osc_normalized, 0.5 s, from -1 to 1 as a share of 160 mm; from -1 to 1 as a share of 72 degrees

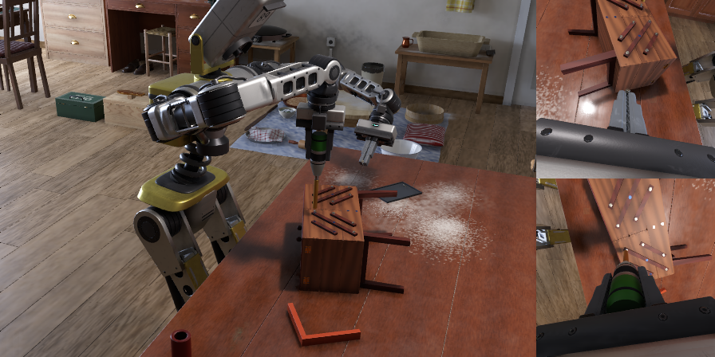R 394 -69 313, 0 0 -100, 94 35 0, 37. L 401 231 193, 0 -76 -65, -100 0 0, 2. Base. Camera 987 -1352 885, -45 79 -41, 86 50 2

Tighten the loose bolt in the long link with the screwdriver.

[-0.012, 0.007, -0.045, -0.001, 0.000, 0.032, 1.00, 0.000, 0.000, 0.000, 0.000, 0.000, 0.000, 1.00, 0.000, 0.000, 0.000]
